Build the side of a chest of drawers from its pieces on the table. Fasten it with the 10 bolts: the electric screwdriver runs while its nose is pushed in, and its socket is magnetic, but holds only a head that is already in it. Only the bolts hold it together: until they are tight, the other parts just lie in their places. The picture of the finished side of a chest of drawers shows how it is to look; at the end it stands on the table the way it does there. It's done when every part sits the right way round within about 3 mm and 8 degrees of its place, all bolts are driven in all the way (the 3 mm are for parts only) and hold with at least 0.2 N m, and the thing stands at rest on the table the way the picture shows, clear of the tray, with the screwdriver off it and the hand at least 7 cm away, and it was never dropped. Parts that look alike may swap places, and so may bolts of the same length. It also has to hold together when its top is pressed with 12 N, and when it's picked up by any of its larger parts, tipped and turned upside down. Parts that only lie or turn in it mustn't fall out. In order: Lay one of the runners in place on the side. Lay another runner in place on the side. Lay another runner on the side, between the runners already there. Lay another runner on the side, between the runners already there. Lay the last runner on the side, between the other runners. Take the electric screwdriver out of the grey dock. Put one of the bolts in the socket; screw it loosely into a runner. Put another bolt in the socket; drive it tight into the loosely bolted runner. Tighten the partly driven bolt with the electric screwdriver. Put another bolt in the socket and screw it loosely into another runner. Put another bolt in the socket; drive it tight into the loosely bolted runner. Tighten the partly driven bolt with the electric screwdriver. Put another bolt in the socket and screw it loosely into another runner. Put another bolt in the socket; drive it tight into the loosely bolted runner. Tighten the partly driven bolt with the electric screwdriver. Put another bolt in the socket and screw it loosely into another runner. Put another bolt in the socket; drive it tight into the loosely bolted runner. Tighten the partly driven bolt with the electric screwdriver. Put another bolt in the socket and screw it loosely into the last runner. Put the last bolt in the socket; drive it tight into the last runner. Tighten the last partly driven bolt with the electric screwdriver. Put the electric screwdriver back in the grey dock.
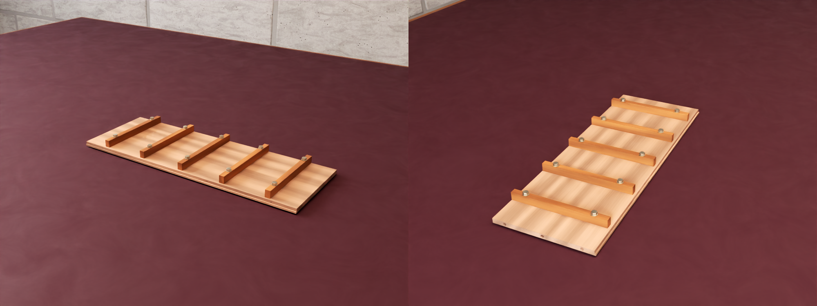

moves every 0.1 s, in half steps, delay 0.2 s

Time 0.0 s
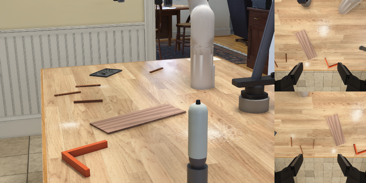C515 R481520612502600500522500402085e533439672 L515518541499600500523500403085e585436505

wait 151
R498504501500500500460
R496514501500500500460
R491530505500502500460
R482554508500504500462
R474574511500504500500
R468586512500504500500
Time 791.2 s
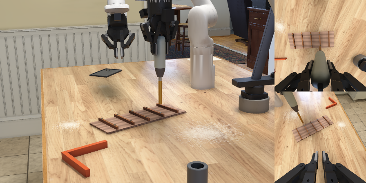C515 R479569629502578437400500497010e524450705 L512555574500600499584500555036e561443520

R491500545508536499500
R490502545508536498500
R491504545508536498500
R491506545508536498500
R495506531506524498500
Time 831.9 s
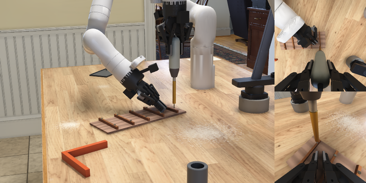C515 R515606584571566478470500405010e475486641 L525557583500600500584500555036e564442524

hold
hold
hold
hold
hold
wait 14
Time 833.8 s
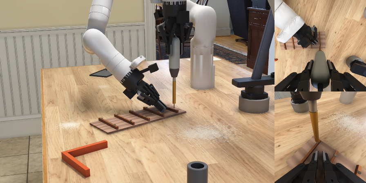C515 R515606584571566478470500405010e475486641 L525557583500600500584500555036e564442524

hold
hold
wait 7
L503500501
hold
L500500500
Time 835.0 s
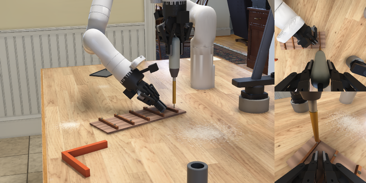C515 R515606584571566478470500405010e475486641 L525557583500600500584500555036e564442524

L498500501
L500500500
L500500500
L500502500
L500502500
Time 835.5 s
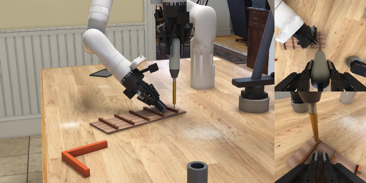C515 R515606584571566478470500405010e475486641 L525558583500600500584500555036e563443524

hold
hold
L499502498
hold
hold
